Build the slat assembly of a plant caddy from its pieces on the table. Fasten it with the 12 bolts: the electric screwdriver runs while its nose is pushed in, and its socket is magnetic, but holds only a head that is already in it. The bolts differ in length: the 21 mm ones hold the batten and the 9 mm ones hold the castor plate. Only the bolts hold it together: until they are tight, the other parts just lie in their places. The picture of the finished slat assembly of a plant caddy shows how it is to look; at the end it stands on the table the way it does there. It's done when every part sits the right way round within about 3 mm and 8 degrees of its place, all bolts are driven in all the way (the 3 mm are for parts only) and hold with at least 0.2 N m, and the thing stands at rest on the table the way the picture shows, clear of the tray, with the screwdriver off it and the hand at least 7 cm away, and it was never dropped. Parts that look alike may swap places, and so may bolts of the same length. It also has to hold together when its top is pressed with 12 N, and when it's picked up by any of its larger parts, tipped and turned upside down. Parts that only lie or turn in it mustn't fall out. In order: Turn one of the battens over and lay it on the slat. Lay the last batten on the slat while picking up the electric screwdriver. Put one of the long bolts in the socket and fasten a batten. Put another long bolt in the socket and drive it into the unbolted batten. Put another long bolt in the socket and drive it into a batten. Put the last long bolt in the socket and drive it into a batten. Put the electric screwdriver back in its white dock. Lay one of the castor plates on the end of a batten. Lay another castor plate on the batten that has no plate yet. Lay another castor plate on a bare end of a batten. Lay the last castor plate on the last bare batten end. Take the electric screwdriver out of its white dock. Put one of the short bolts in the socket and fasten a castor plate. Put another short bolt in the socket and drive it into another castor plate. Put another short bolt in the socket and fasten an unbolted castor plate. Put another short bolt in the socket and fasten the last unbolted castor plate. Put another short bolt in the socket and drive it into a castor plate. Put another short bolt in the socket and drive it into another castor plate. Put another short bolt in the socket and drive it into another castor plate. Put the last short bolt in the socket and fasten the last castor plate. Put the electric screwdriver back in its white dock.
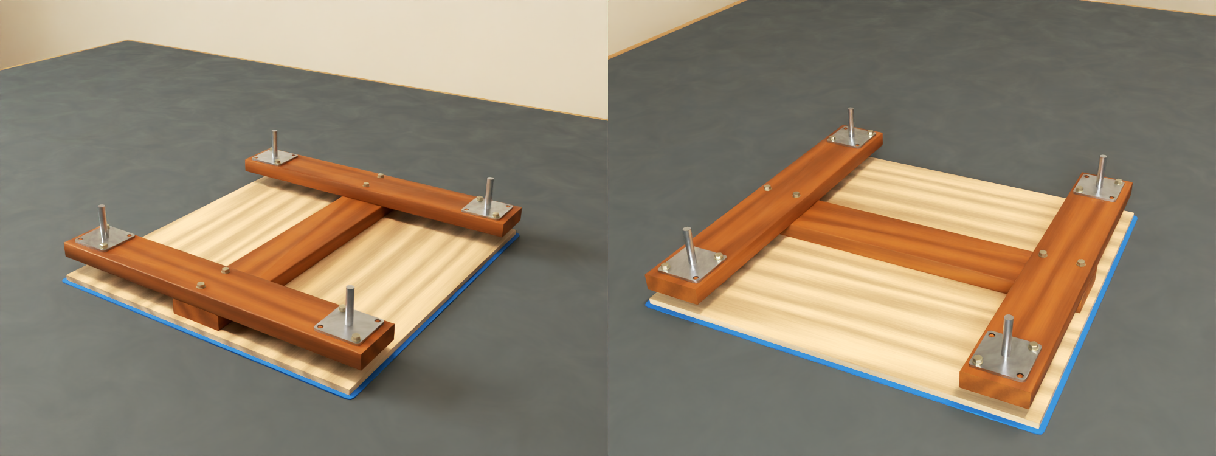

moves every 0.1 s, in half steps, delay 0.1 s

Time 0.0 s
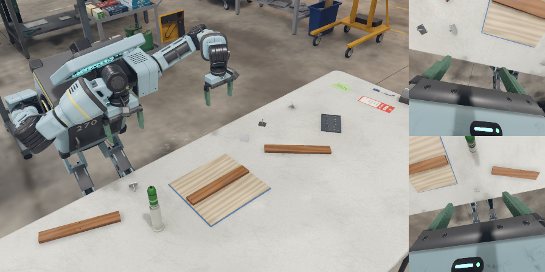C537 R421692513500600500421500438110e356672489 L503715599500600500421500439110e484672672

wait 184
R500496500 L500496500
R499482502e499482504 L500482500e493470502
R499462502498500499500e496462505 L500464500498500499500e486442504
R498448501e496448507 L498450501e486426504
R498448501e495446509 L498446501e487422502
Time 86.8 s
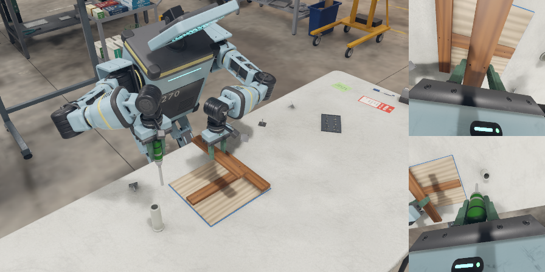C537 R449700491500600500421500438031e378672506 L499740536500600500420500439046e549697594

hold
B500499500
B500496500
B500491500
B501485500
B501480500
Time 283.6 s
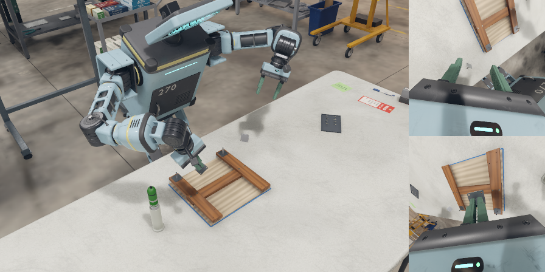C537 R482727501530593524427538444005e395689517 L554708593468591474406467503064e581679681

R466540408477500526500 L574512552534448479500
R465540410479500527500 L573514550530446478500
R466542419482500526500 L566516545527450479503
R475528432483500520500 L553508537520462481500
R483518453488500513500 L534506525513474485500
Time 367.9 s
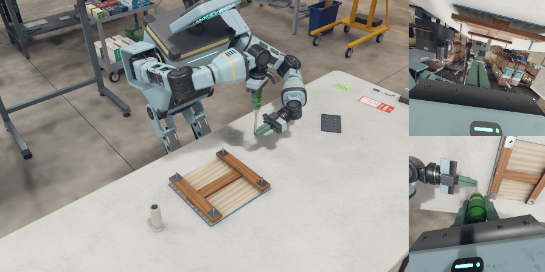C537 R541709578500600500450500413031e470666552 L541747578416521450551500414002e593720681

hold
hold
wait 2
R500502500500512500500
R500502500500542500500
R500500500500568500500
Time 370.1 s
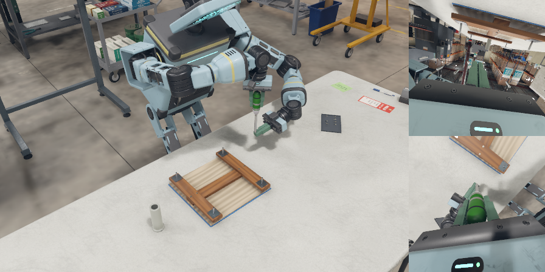C537 R541710578500600501401500516031e469664552 L541747578416521450552500414001e593721682

hold
Re507536498
R500500500
R500500500
hold
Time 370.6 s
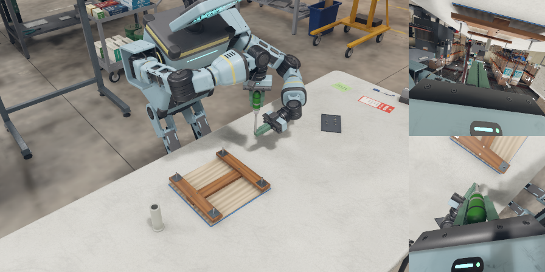C537 R541710578500600500401500516031e470668552 L541747578416521450552500414001e593720681

L500498500498500499514
L500498500500500500507
R500498500 L500500500
R500488500 L500500500500500500500
R500474500
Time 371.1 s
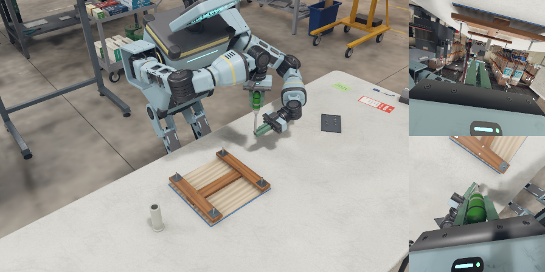C537 R541710578500600500401500516031e470668552 L541747578416521450551500414005e593720681

R499476502
R499490502
R500498500 L500502500
hold
hold
hold
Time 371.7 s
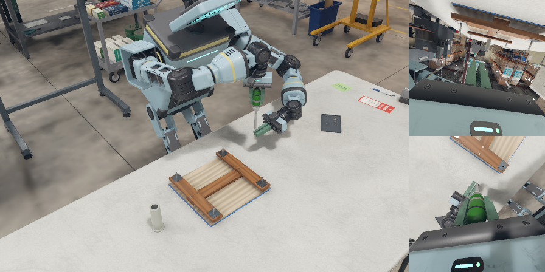C537 R541707578500600501401500516031e470666552 L541747578416521450552500414005e593720681

R498498499 L501498502500500500504
R489494495500498500500 L517494512e506504514
R472490489500494500500 L537492522
R446498479500486500500 L558496535500502492500
R425506471500482500500 L575496542499502483500
R414516465500480500500 L584510547501504471500
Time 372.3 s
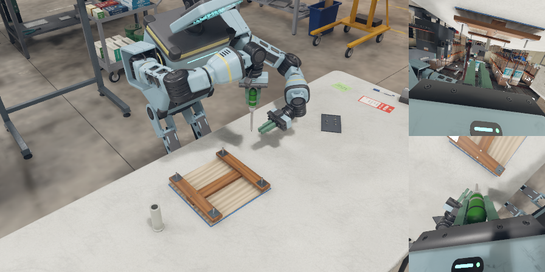C537 R537706577500600500401500512031e464667548 L547746582416521450551500414009e595719686

R413516465499478502500 L585522549502508461500
R411516464499478502500e412512467 L589526550501510454500
R411516464502480501500 L590526549503512455500
R411514464502480501500 L589522550503512457500
R411514462499478502500 L589520550505514458500
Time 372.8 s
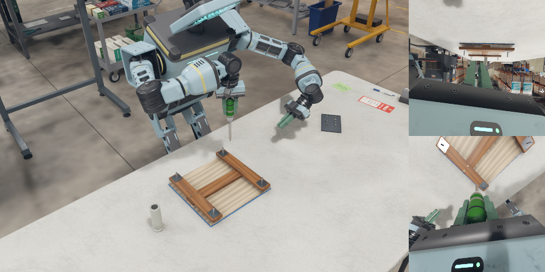C537 R511711566500600500400500491031e441672538 L573751596427552456541483411009e600709696

R411516464499478502500 L589522552507516458500
R410514466500478500500e398512498 L591522551507516458500e506466514
R408514465500478500500 L591522551507518458500
R411514464499480502500 L590520553509518459500
R411518464501480502500 L590524553510518459500
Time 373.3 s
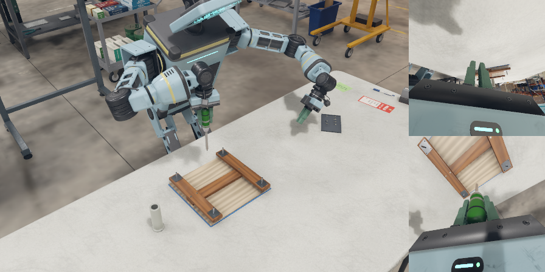C537 R486715556501600500405501470031e413676536 L598756611448579469519475405009e602700700

R413514465500480500500 L593520552510520461500
R411516464500478500500 L592520554512522462500
R416520468499480502500 L590518553514522460500e503482503
R438538477499486502500 L592518554516522461500
R462556486500492500500 L592518554515522465500
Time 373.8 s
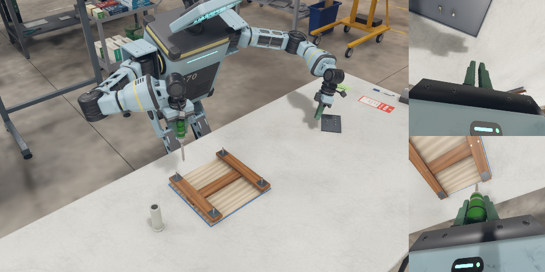C537 R462720546500600500412500452031e386680543 L623762626477596486492484402009e603696702

R485558493500496500500 L580528546515518471500
R496546499 L563536534513514477500
R500526500 L534544519507510485500
L510546507
L499530502501500498500
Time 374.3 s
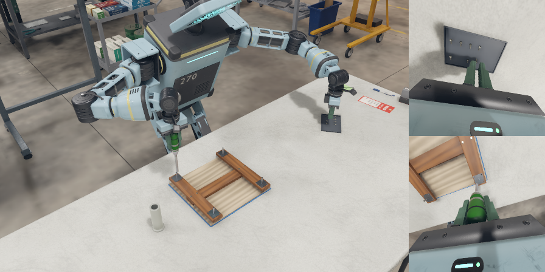C537 R457733544500600500414500448031e380684546 L641770637499600500474500403009e603697701

hold
hold
hold
L500500500
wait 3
R499500502
R501506504
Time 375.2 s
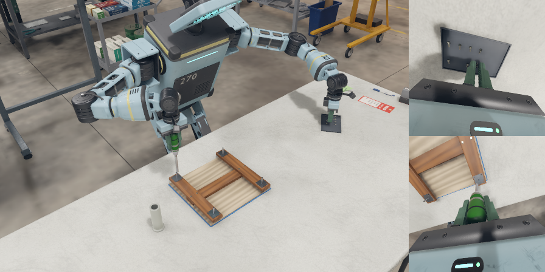C537 R457733544500600500414500449031e380684546 L641774637500600500474500403009e603699701

R501510504
R499508502
R500506500
R500504500
R500504500
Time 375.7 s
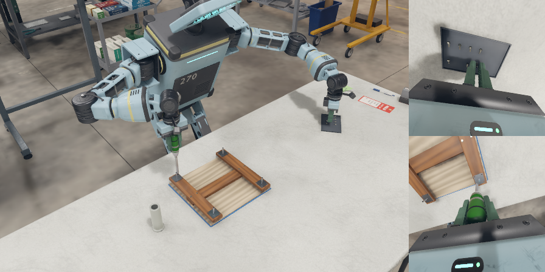C537 R457735544500600500414500449031e380685547 L641774637500600500474500403009e603699701

hold
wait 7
R498502499
hold
R500502500
hold
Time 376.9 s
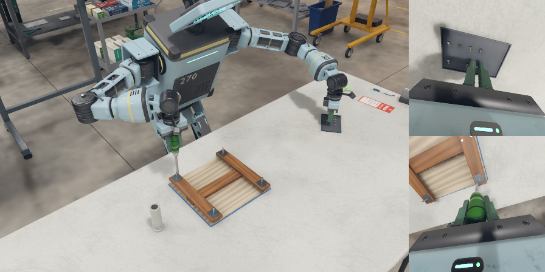C537 R457735544500600500414500449031e380685547 L641774637500600500474500403009e603699701

R499500502
hold
R498500501
hold
R496502499
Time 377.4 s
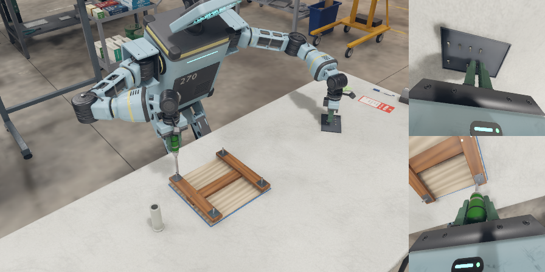C537 R457735545500600500414500449031e380685547 L641774637500600500474500403009e603699701

R499502498
hold
R501500498
R502500499
hold
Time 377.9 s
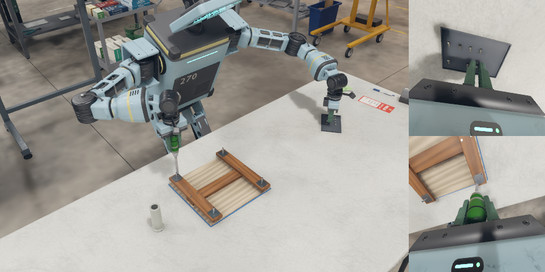C537 R457735544500600500414500449031e379685547 L641774637500600500474500403009e603699701

R500500500
hold
R499498502
hold
hold
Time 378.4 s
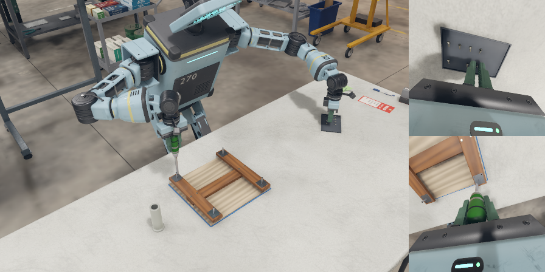C537 R457736544500600500414500449031e380685547 L641774637500600500474500403009e603699701

hold
R500500500
R500504500
R502506501
R502504501
hold
R501502502
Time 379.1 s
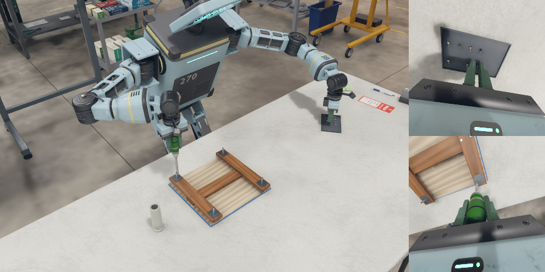C537 R457737544500600500414500449031e380685547 L641774637500600500474500403009e603699701

R499502502
hold
R498502501
R498500499
hold
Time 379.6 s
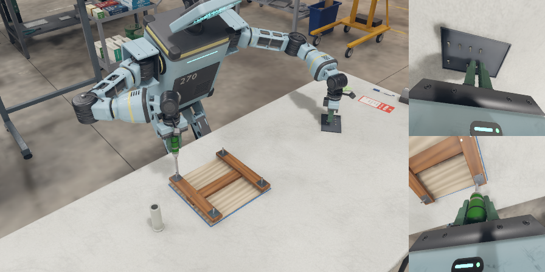C537 R457737545500600499414500449031e380685547 L641774637500600500474500403009e603699701

R501502498
hold
R502500499
hold
R500500500
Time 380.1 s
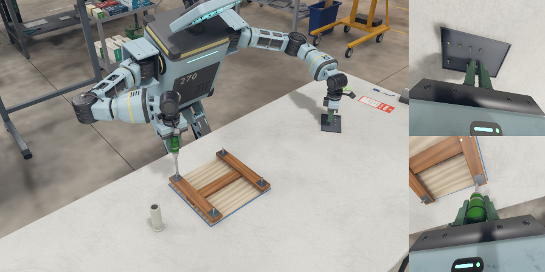C537 R457737544500600500414500449031e380685547 L641774637500600500474500403009e603699701

R499500502
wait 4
R500502500
R500504500
R500506500
R500508500
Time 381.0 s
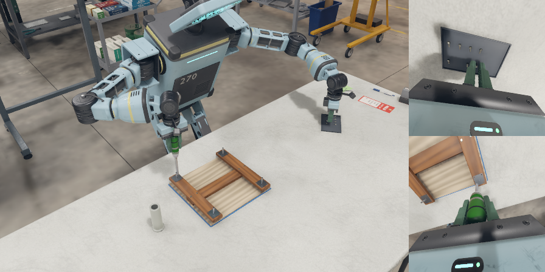C537 R457737544500600500414500449031e380685547 L641774637500600500474500403009e603699701

hold
R500508500
hold
hold
hold
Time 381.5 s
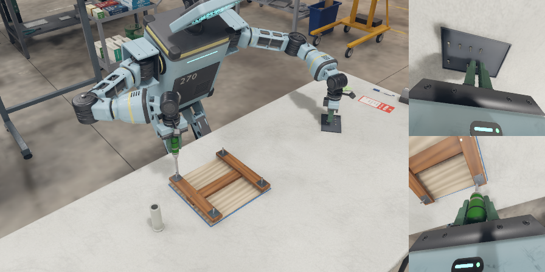C537 R457737544500600500414500449031e380685547 L641774637500600500474500403009e603699701

hold
hold
Re502522501
R500508500
hold
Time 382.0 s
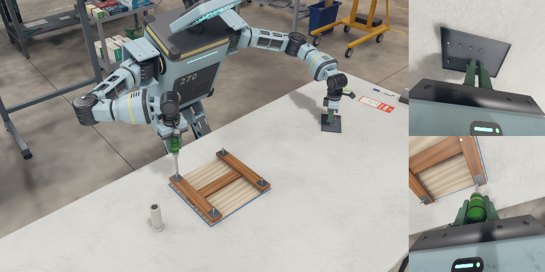C537 R457738544500600500414500449031e380687547 L641774637500600500474500403009e603699701

hold
L501504498500498500500
R500508500 L501510498500496500500
L501512498500494500500
R500508500 L501512498500494500500
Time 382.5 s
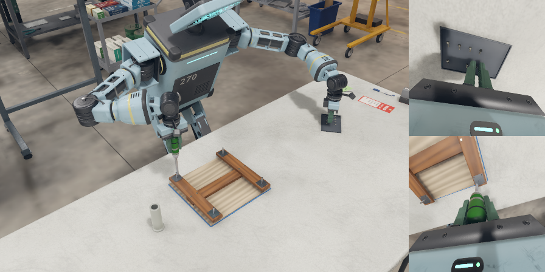C537 R457738544500600500414500449031e380688547 L641775637500600500476500403009e603699701

L501510498500496500500
R500508500 L500510500500496500500
L500510500
R500508500 L501512498
L501512498
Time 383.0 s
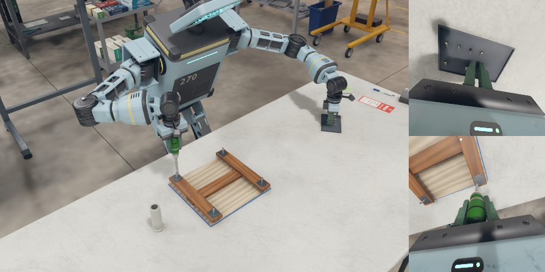C537 R457738544500600500414500449031e380688547 L641778637500600500480500402009e602701700

R500510500 L501510498
L500500500
hold
hold
hold
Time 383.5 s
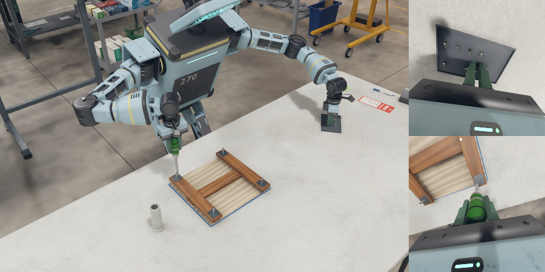C537 R457738544500600500414500449031e380688547 L641779637500600500480500402009e602701699

hold
hold
hold
L500500500500500500491
R500508500
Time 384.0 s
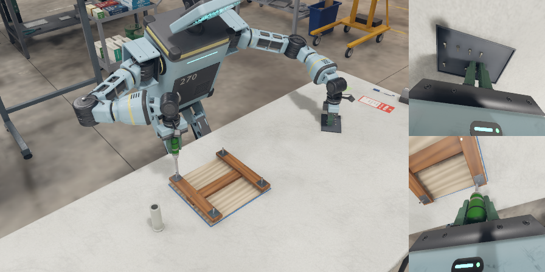C537 R457738544500600500415500448031e380688547 L641779637500600500480500402009e602701699

hold
hold
R500510500
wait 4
R500502500 L501496498
R500484500 L501476498
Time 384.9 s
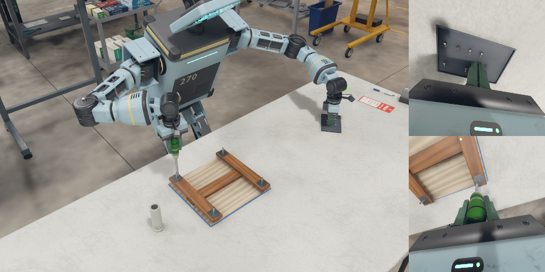C537 R457738544500600500414500449031e380688547 L641779637500600500480500402002e602701699

R502460501 L497454497
R507432504 L485438493499498504500
R520422510 L469438486495494511500
R547438519 L443456468490488520500
R573458527 L419476452487484529500
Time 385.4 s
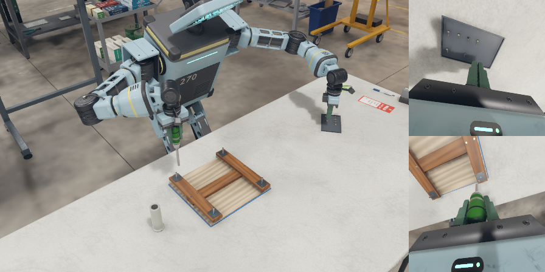C537 R460724546500600500414500449031e383686545 L636765634495600496483496401002e603697702

R589470531e602494460 L408486445485482535500e499504496
R593474537e604476467 L406486444485480535500
R593474537e601462477 L404484445485480535500
R593474537e598454486 L401486447487482536500
R593474537 L404484445488482538500
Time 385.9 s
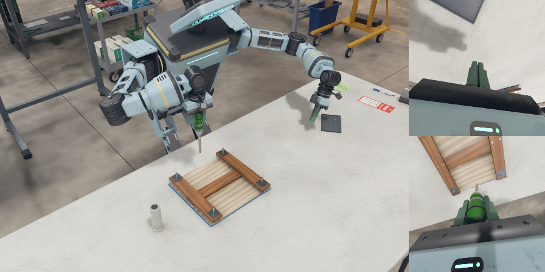C537 R484716556499600500414500449031e410681536 L611761619467592480505480402002e603699702

R593478537e602468500 L404486445490482539500
R595476538e600456508 L404484445490482539500
R595474538 L404482445491484537500
R596474536e597470524 L408480446493486537500
R596474536 L406482446494486540500
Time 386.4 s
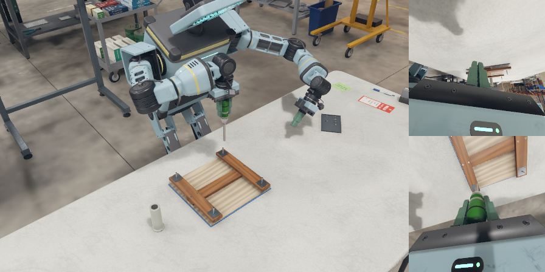C537 R510710566499600500414499449031e438671537 L585756604442573465528478407002e602705698

R594474535 L408480445494486540500
R591478536 L407484448494488540500
R591474536 L410478447494490540500
R584480532 L409482449496490541500e482542469
R556502521e549494532 L411482450498490539500
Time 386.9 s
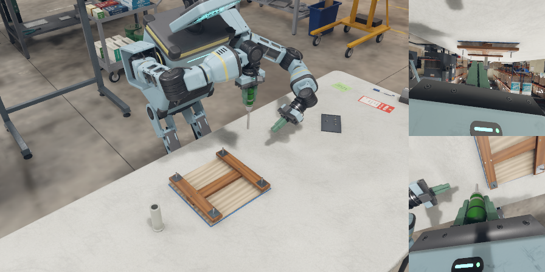C537 R536703576499600500414499449031e463665548 L560751588423545454545487412002e597715691

R528518511 L416482453497494537500
R508512500 L432480462497496530500
R501506498 L449490474499496523500
L477494487
L495498496499500504500
